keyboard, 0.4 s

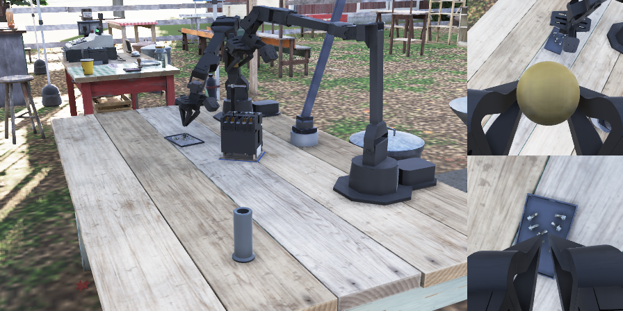R -189 461 1789, -31 94 11, 61 11 78, 8. L -10 224 1555, -43 84 33, 61 0 80, 35. Camera 525, -1 31 95, 100 2 0

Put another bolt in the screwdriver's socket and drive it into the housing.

R> a25 f12 w6 k10 e38 l6 L> x10
